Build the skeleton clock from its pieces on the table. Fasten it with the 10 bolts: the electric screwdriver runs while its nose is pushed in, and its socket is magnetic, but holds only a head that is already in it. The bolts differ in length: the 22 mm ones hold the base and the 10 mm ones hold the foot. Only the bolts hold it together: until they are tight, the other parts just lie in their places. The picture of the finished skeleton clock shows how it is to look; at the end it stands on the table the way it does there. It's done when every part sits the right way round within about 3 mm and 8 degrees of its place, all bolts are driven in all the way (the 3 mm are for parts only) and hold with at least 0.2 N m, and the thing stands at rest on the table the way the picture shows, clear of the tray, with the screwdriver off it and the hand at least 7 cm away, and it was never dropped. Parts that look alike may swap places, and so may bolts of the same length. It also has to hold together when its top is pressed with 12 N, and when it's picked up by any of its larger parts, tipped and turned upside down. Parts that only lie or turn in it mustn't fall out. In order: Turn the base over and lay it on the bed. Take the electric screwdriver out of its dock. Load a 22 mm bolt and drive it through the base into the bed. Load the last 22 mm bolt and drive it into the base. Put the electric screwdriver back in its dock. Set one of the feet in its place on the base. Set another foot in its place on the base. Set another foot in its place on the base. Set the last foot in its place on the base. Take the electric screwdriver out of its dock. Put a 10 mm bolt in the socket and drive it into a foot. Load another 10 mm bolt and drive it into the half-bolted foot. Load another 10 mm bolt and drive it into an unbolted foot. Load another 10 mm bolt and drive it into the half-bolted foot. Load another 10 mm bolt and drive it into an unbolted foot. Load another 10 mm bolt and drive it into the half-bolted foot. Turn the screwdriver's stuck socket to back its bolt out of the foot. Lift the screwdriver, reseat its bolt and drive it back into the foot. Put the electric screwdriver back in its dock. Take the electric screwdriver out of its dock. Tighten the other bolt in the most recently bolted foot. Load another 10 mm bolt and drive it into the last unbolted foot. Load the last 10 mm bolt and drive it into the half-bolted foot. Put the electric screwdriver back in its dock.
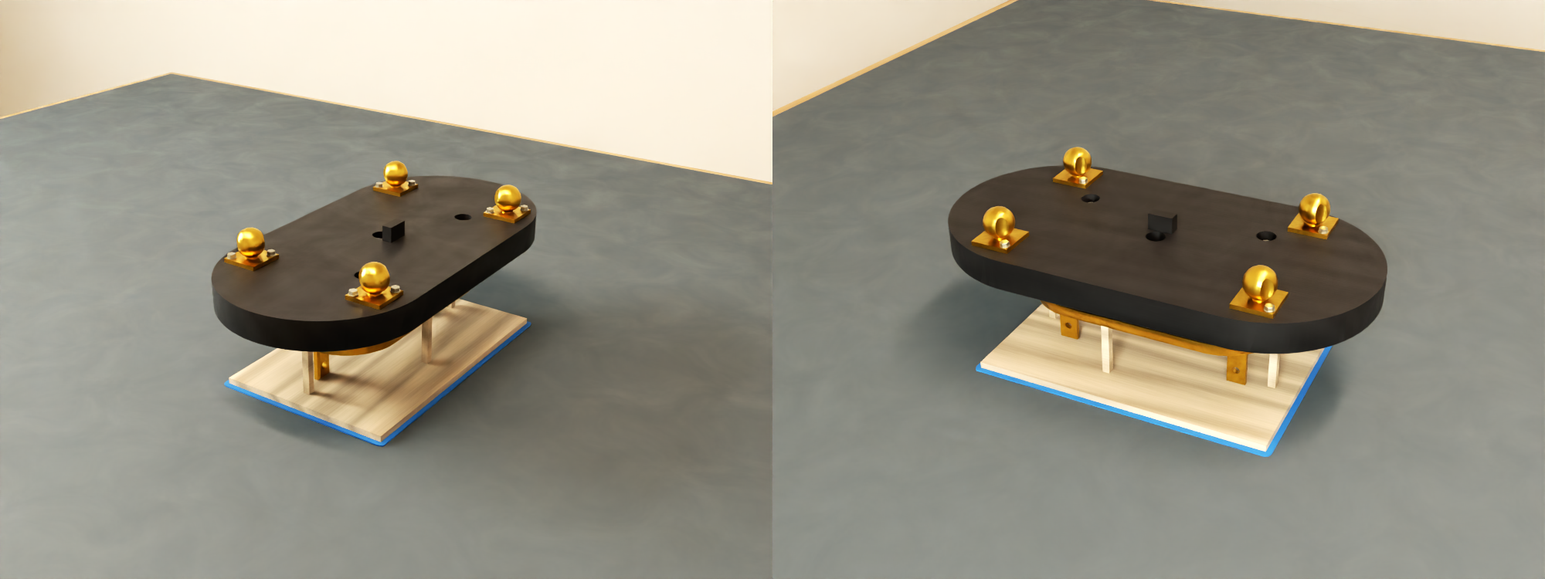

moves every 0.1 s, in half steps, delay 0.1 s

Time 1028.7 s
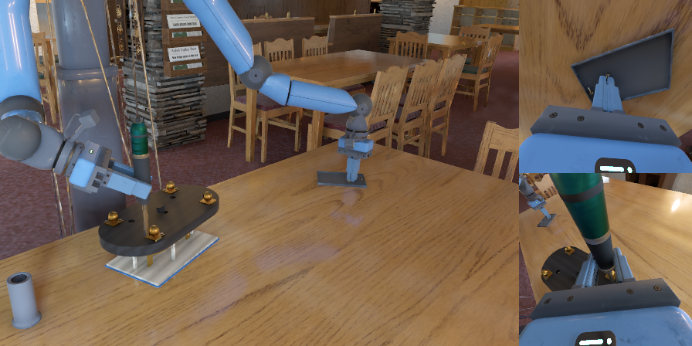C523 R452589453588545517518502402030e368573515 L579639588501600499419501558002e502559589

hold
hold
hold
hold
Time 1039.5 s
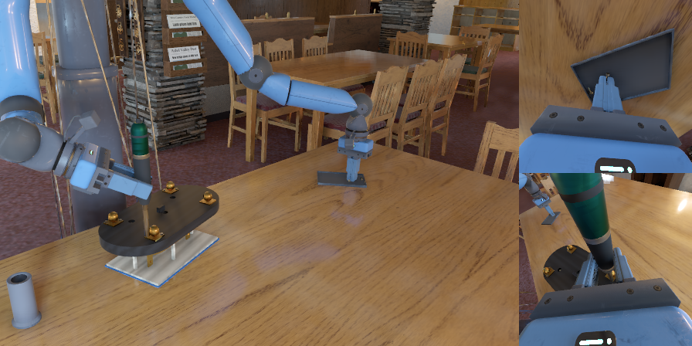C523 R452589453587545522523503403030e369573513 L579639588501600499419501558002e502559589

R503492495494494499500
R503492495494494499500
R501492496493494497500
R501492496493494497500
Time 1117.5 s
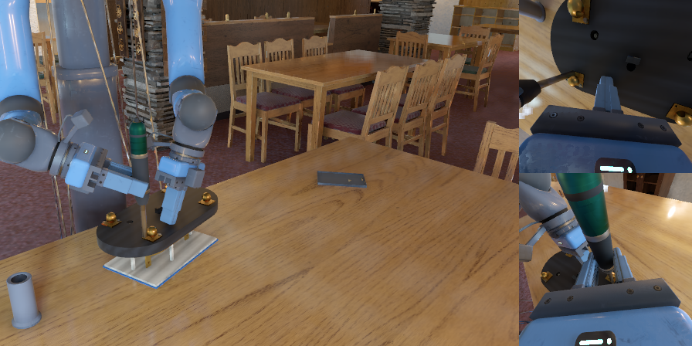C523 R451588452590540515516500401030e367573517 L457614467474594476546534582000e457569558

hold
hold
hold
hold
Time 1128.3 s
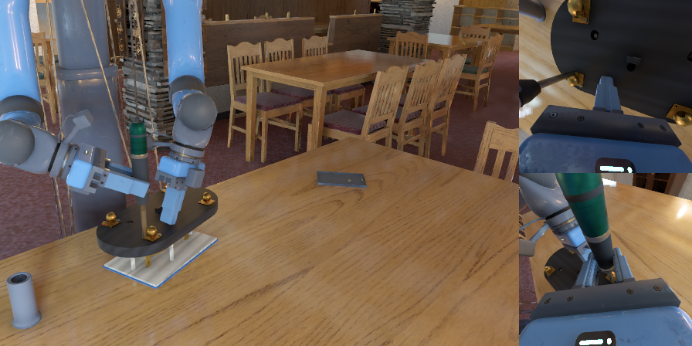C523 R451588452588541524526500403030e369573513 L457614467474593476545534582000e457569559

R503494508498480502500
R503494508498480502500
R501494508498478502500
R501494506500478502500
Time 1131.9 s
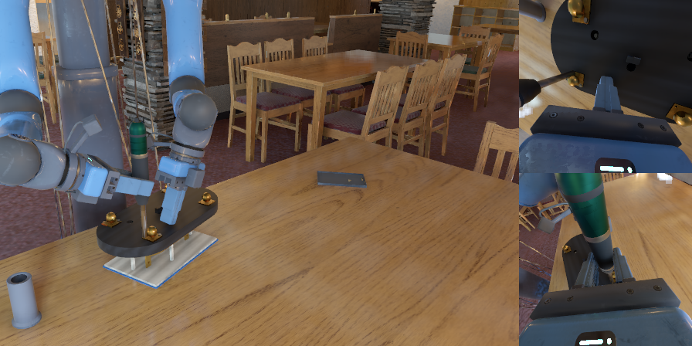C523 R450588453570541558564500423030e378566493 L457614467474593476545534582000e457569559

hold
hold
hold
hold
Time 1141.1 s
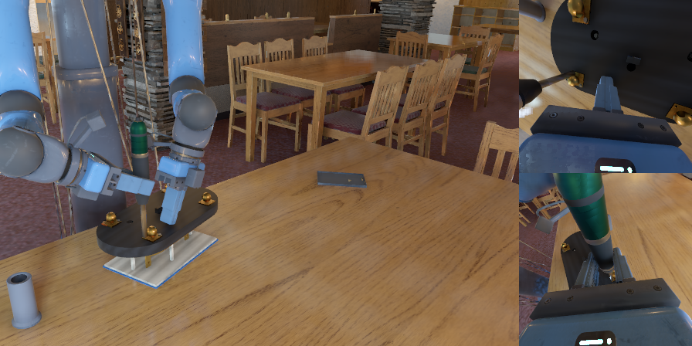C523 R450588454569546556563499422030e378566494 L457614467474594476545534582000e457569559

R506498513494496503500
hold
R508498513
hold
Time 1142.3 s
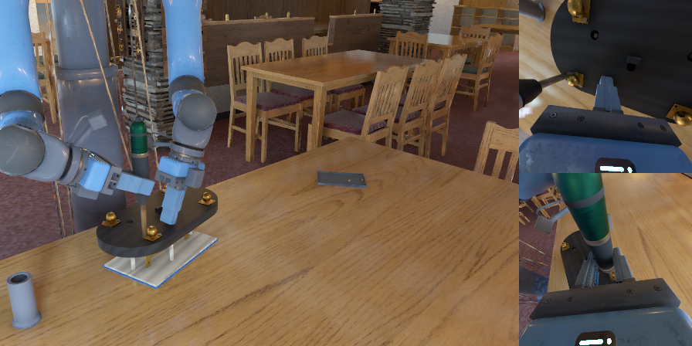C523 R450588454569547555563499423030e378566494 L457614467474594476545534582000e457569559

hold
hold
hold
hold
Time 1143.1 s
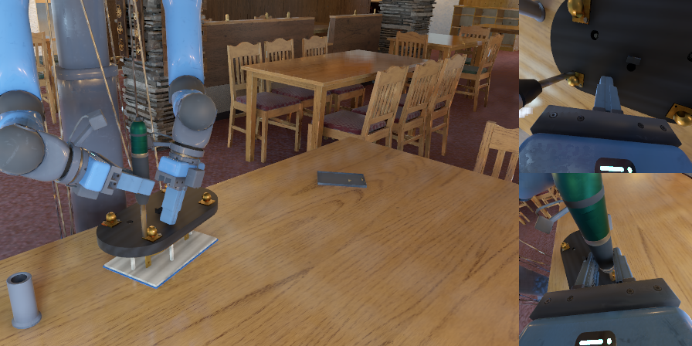C523 R450588454568547555563499423030e378566494 L457614467474594476545534582000e457569559

hold
hold
hold
hold
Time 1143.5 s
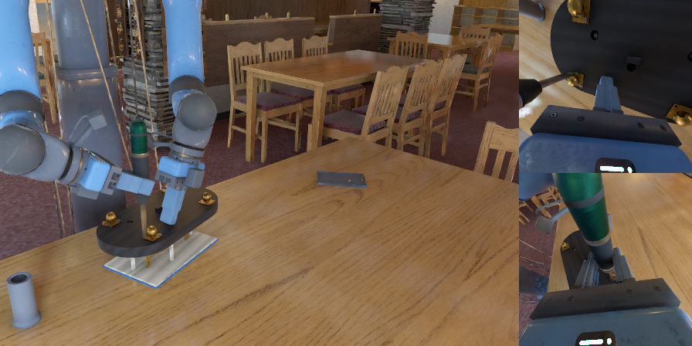C523 R450588454568548555563499423030e378566494 L457614467474594476545534583000e457569559

hold
hold
hold
hold
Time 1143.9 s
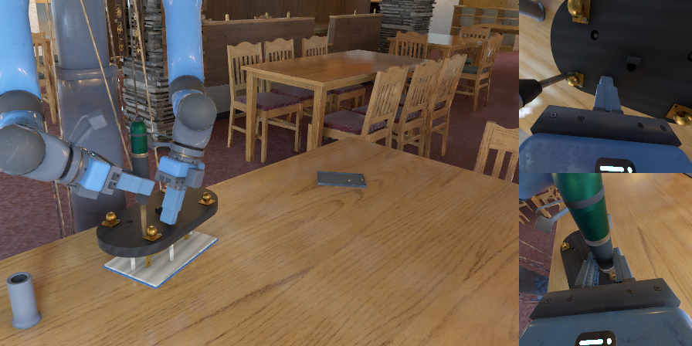C523 R450588454568548555563499423030e378566494 L457614467474594476545534583000e457569559

hold
hold
hold
hold
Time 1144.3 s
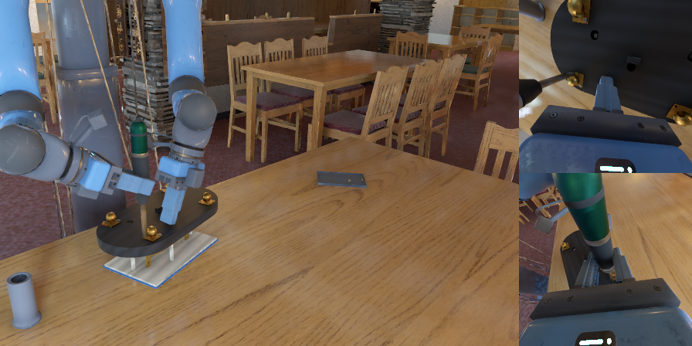C523 R450588454568548555563499423030e378566494 L457614467474594476545534583000e457569559

hold
hold
hold
hold
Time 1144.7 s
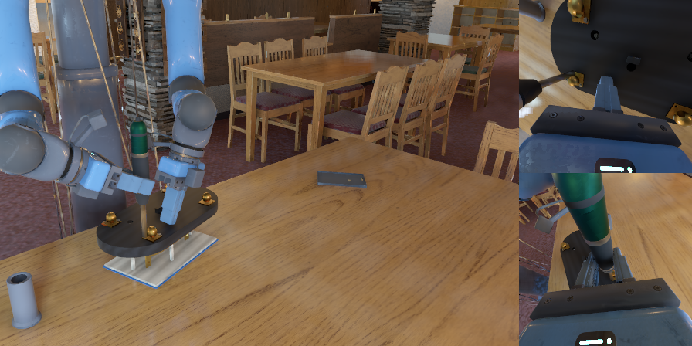C523 R450588454568548555563499423030e378566494 L457614467474594476545534583000e457569559

hold
hold
hold
hold
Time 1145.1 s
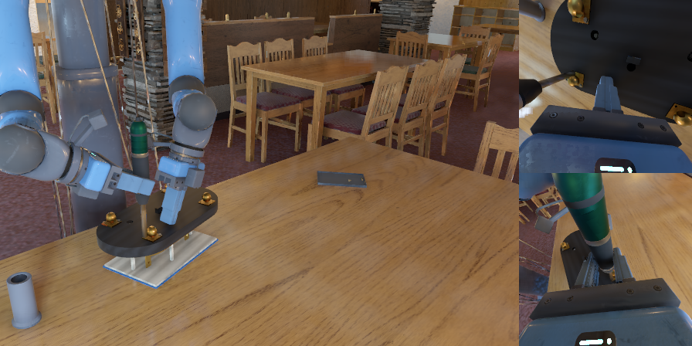C523 R450588454568548555563499423030e378566494 L457614467474594476545534583000e457569559

hold
hold
hold
hold
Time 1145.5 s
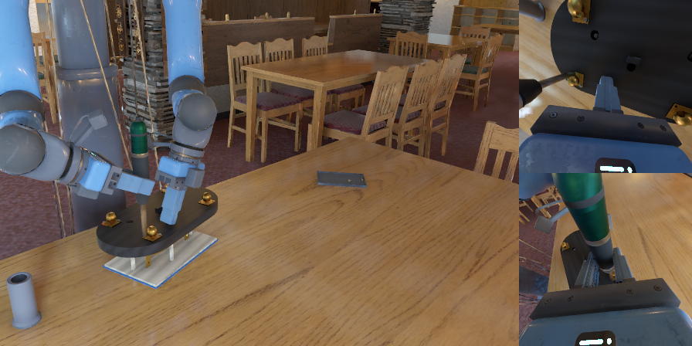C523 R450588454568548555563499423030e378566494 L457614467474594476545534583000e457569559

hold
hold
hold
hold
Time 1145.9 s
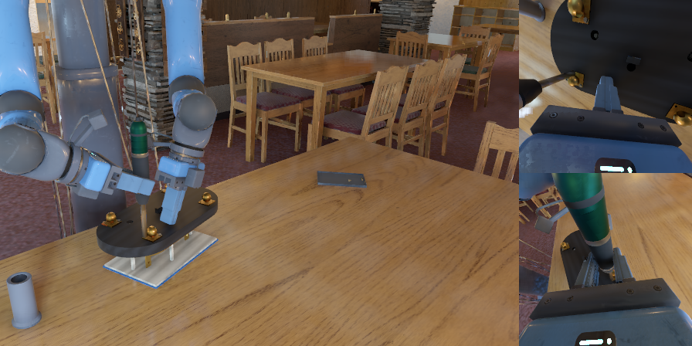C523 R450588454568548555564499423030e378566494 L457614467474594476545534583000e457569559

hold
hold
hold
hold
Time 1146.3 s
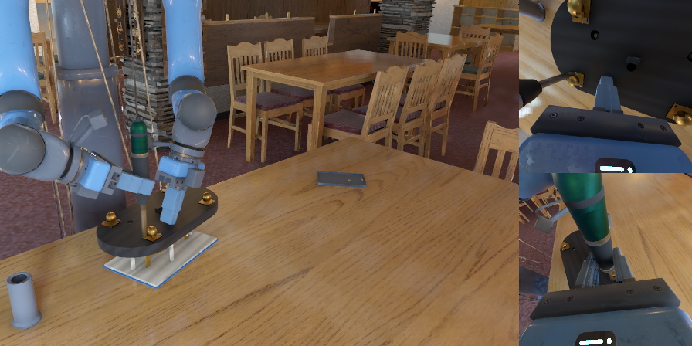C523 R450588454568548555563499423030e378566494 L457614467474594476545534583000e457569559

hold
hold
hold
hold
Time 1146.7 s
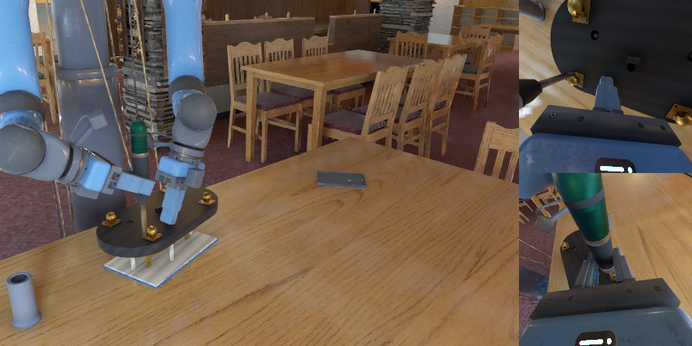C523 R450588454568548555563499423030e378566494 L457614467474594476545534583000e457569559

hold
hold
hold
hold
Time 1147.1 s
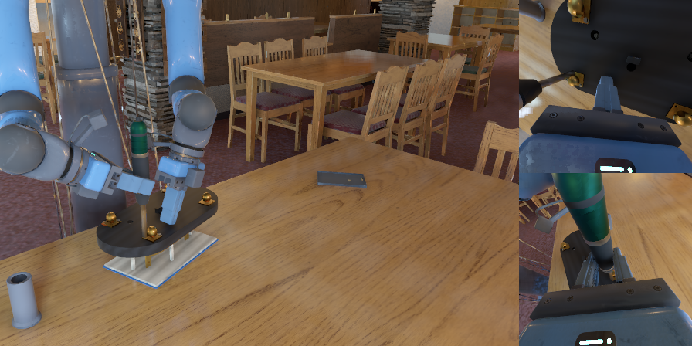C523 R450588454568548555563499423030e378566494 L457614467474594476545534583000e457569559

hold
hold
hold
hold
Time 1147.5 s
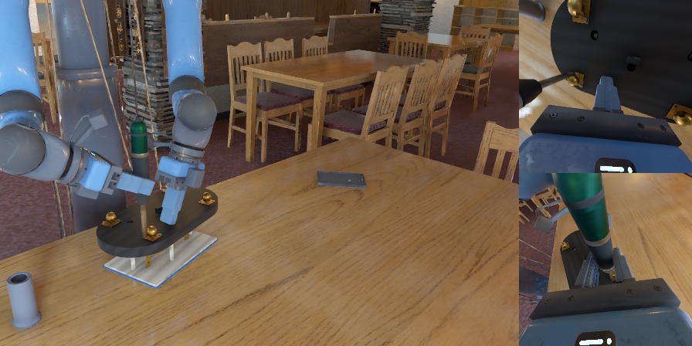C523 R450588454568548555563499423030e378566494 L457614467474594476545534583000e457569559

hold
hold
hold
hold
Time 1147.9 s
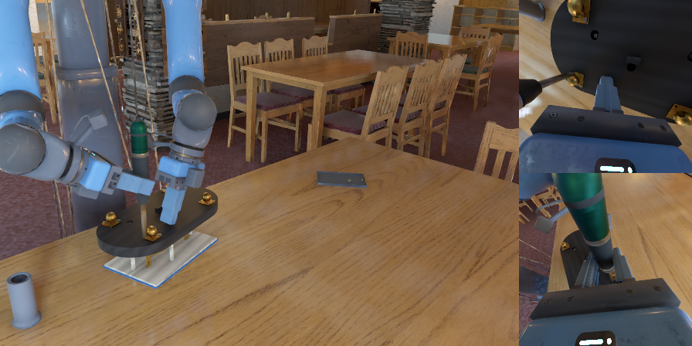C523 R450588454568548555563499423030e378566494 L457614467474594476545534583000e457569559

hold
hold
hold
hold
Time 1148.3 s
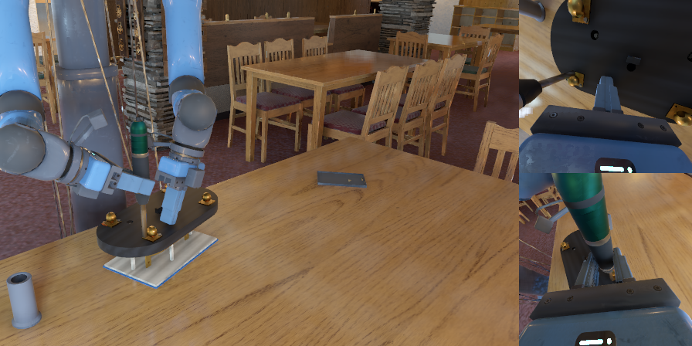C523 R450588454568548555563499423030e378566494 L457614467474594476545534583000e457569559

hold
hold
hold
hold
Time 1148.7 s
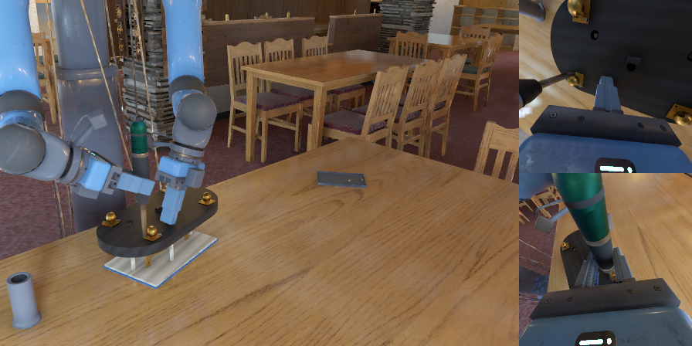C523 R450588454568548555563499423030e378566494 L457614467474594476545534583000e457569559

hold
hold
hold
hold
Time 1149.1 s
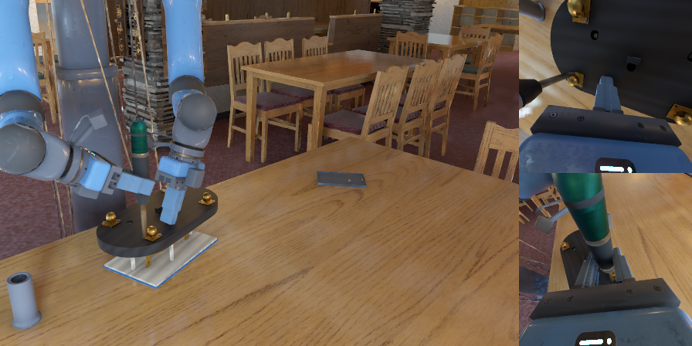C523 R450588454568548555563499423030e378566494 L457614467474594476545534583000e457569559

hold
hold
hold
hold
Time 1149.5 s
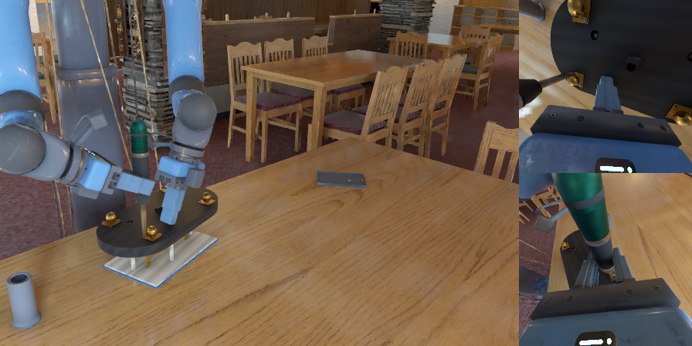C523 R450588454568548555563499423030e378566494 L457614467474594476545534583000e457569559

hold
hold
hold
hold
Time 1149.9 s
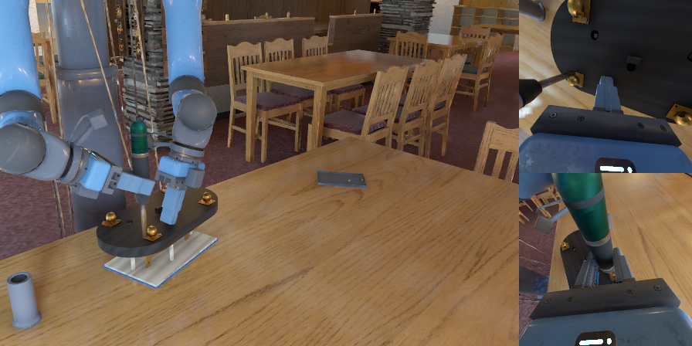C523 R450588454568548555563499423030e378566494 L457614467474594476545534583000e457569559

hold
hold
hold
hold
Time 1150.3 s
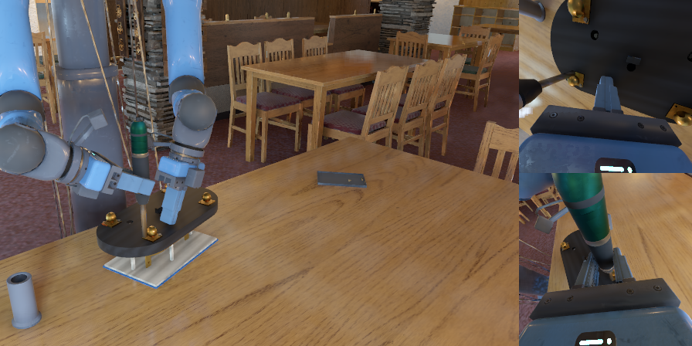C523 R450588454568548555563499423030e378566494 L457614467474594476545534583000e457569559

hold
hold
hold
hold
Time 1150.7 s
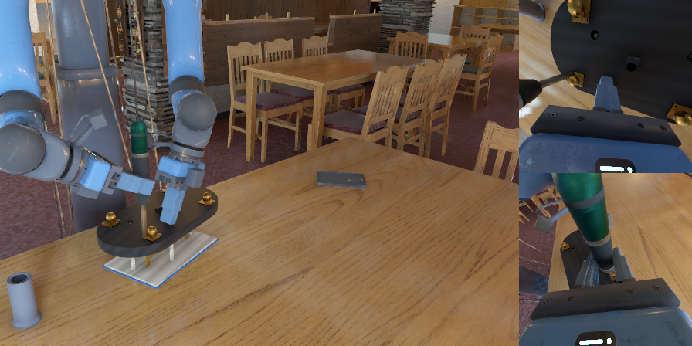C523 R450588454568548555563499423030e378566494 L457614467474594476545534583000e457569559

hold
hold
hold
hold
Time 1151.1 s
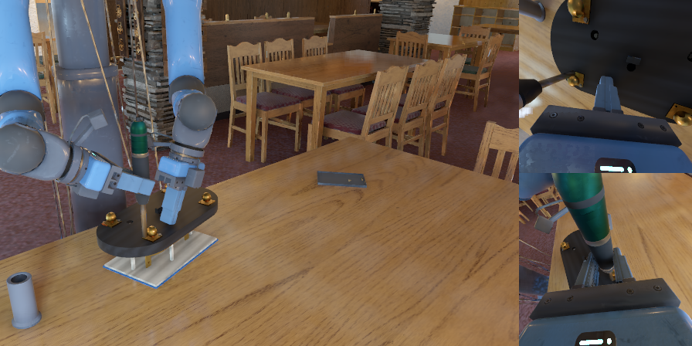C523 R450588454568548555564499423030e378566494 L457614467474594476545534583000e457569559

hold
hold
hold
hold
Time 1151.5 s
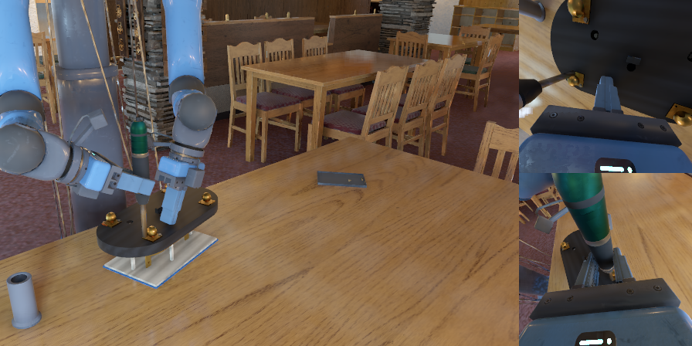C523 R450588454568548555564499423030e378566494 L457614467474594476545534583000e457569559

hold
R506498511
R505498509500498500500
R505498507
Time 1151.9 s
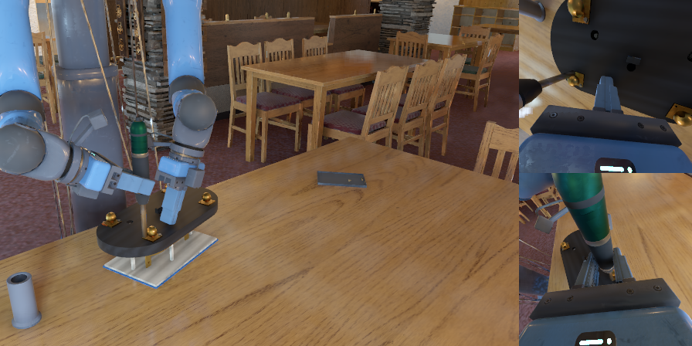C523 R450588454568548555564499423030e378566494 L457614467474594476545534582000e457569559

R503498504502500500500
R503498504
R502498502502498500500
R500498502502498500500
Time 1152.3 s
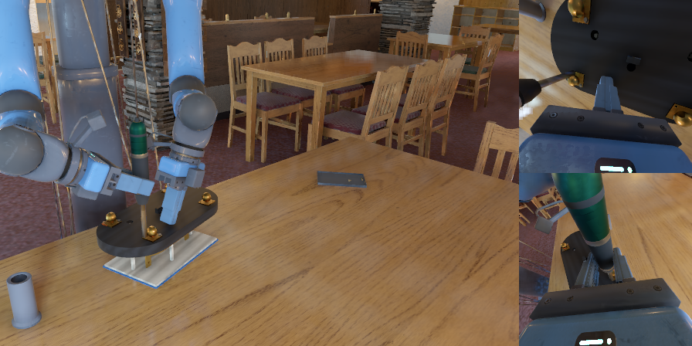C523 R450588453569547555563500422030e378566494 L457614467474593475545534582000e457569559

hold
L501530504
hold
hold
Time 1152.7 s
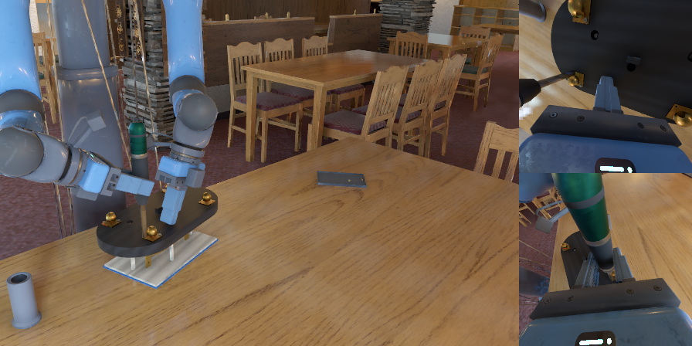C523 R450588453569547556563500422030e378566493 L457614467474593475545534582000e457569559

hold
hold
hold
hold
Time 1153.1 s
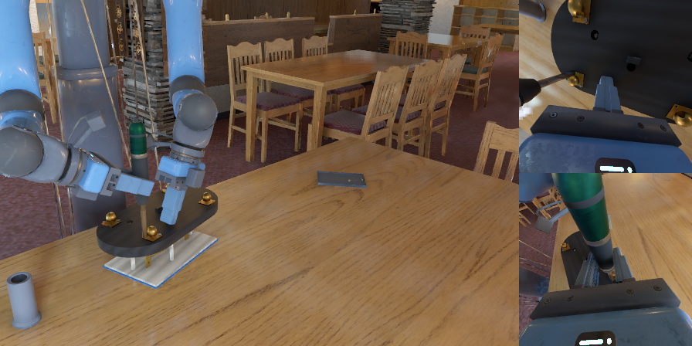C523 R450588453569547556563500422030e378566493 L457614467474593475545534582000e457569559

hold
hold
hold
hold
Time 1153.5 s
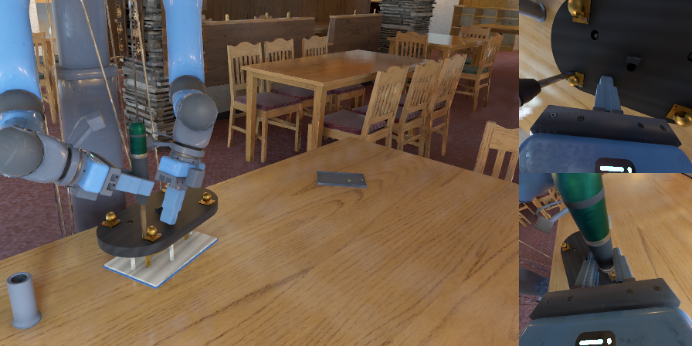C523 R450588453569546556563500422030e378566493 L457614467474593475545534582000e457569558

hold
hold
hold
hold
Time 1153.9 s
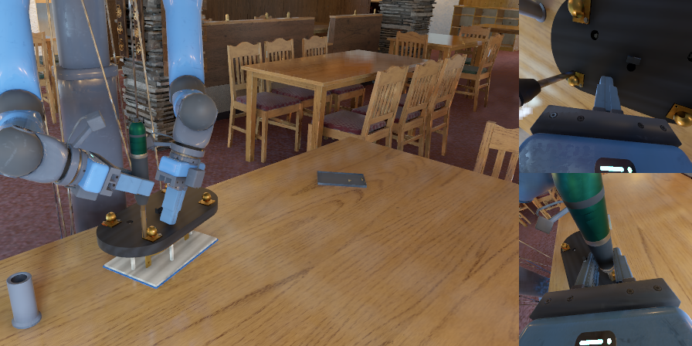C523 R450588453569546556563500422030e378566493 L457614467474593475545534582000e457569558

hold
hold
hold
hold
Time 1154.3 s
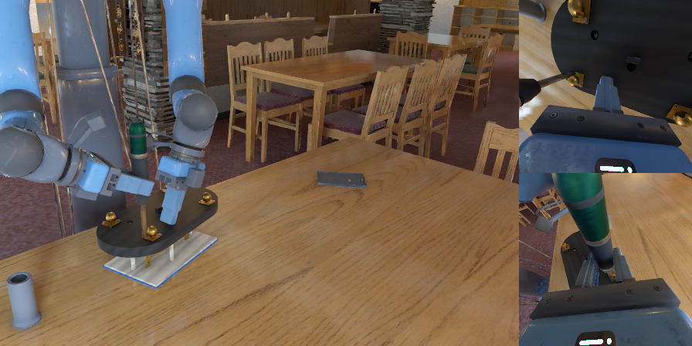C523 R450588453569546556563500422030e378566493 L457614467474593475545534582000e457569558

hold
hold
hold
hold
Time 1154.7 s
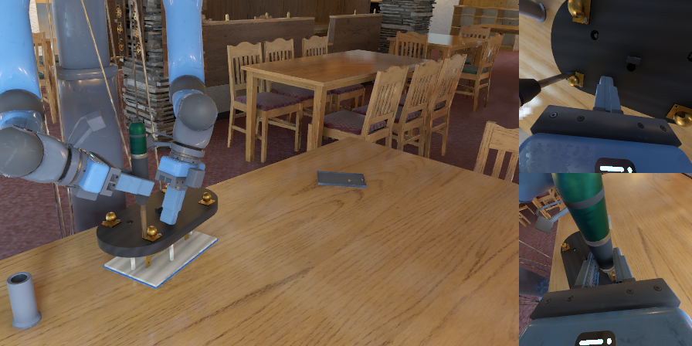C523 R450588453569546556563500422030e378566493 L457614467474593475545534582000e457569558

hold
hold
hold
hold
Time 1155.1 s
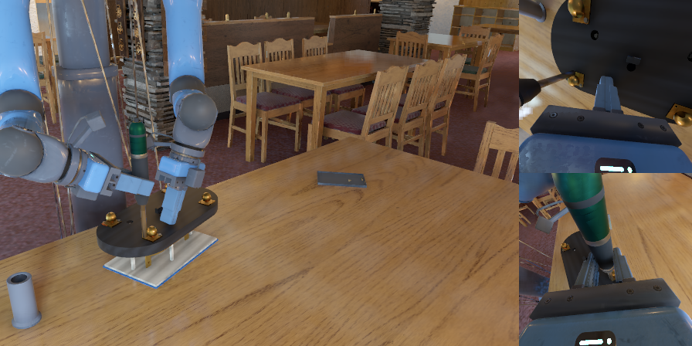C523 R450588453569546556563500422030e378566493 L457614467474593475545534582000e457569558

hold
hold
L499532504
L499536504
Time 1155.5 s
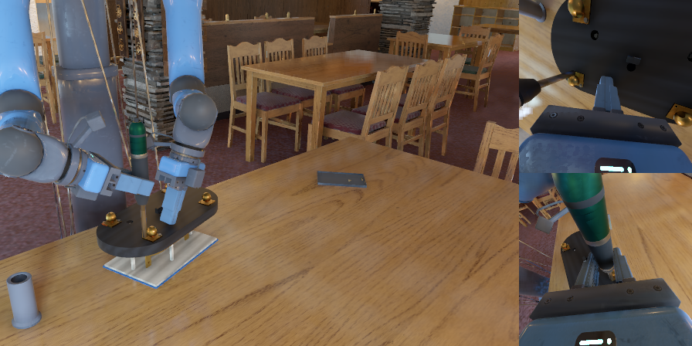C523 R450588453569546556563500422030e378566493 L457614467474593475545534582000e457569558

L499538504
L499540504
hold
hold
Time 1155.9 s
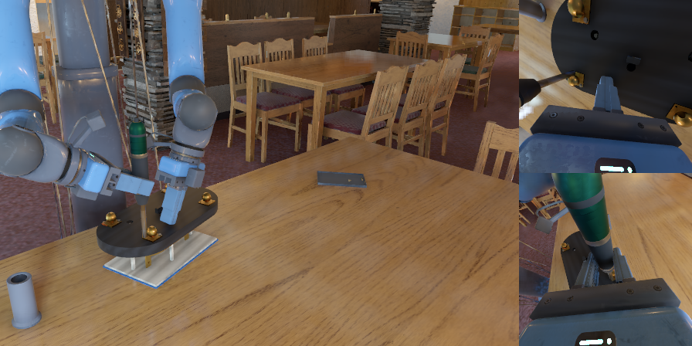C523 R450588453569547555563500422030e378566493 L457614467474593475545535582000e457569559

hold
hold
hold
hold
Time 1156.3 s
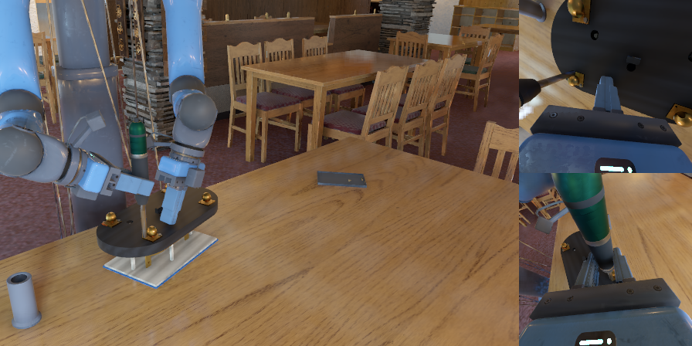C523 R450588453569547556563500422030e378566493 L457614467474593475545535582000e457569559

hold
hold
hold
R502498502
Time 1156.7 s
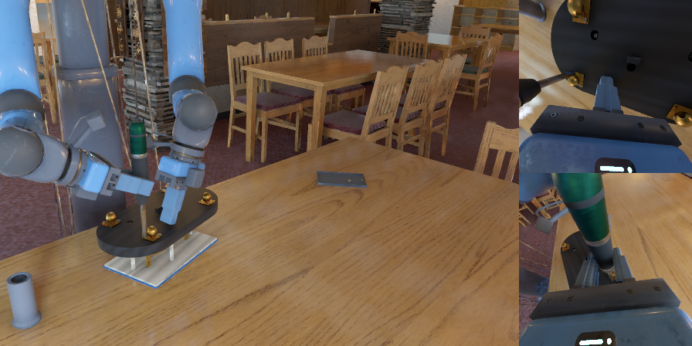C523 R450588453569547556563500422030e378566493 L457614467474593475545535582000e457569559

R502496502
R502492502
R500490502
hold
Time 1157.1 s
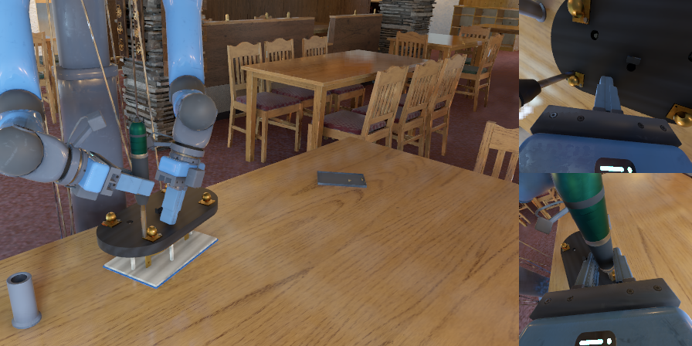C523 R450588453569547556563500422030e378566493 L457614467474593475545535582000e457569559

R500488502
hold
hold
hold
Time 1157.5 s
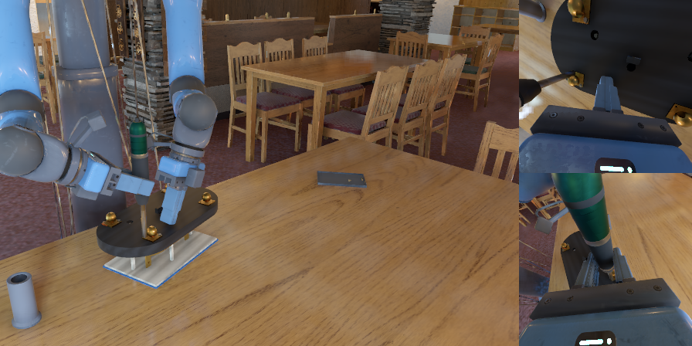C523 R450588453569547555563500422030e378566494 L457614467474593475545534582000e457569559

hold
hold
hold
hold
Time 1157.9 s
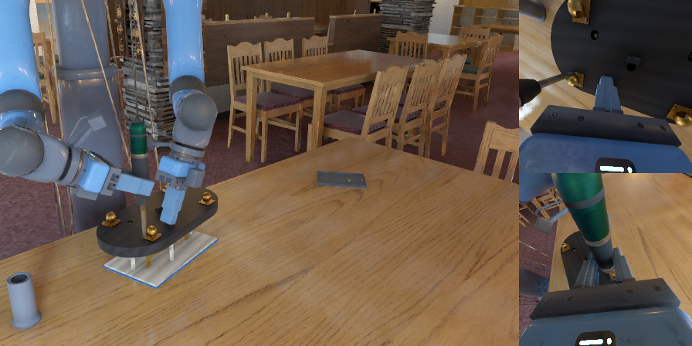C523 R450588453569547555563500422030e378566494 L457614467474593475545534582000e457569559

hold
hold
hold
hold
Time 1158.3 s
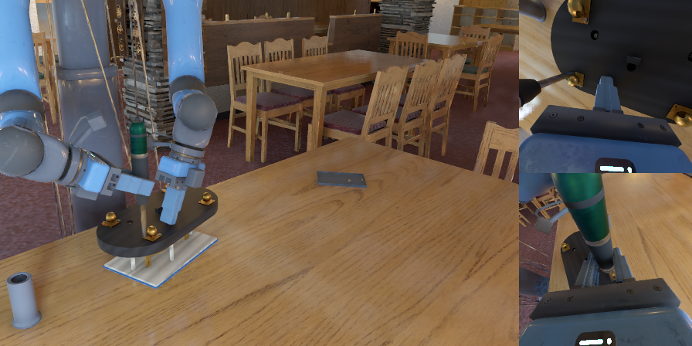C523 R450588453569547555563500422030e378566494 L457614467474593475545534582000e457569559

hold
hold
hold
hold
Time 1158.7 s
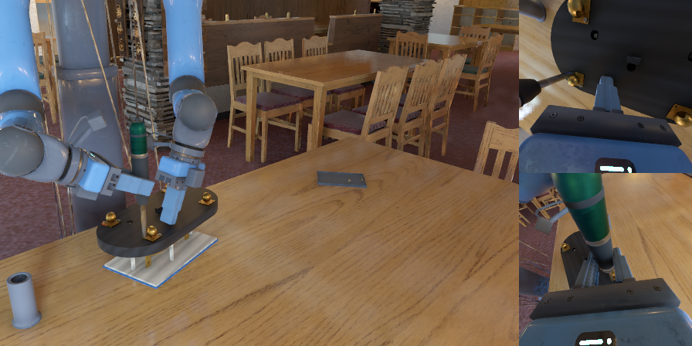C523 R450588453569547555563500422030e378566494 L457614467474593475545534582000e457569559

hold
hold
hold
hold
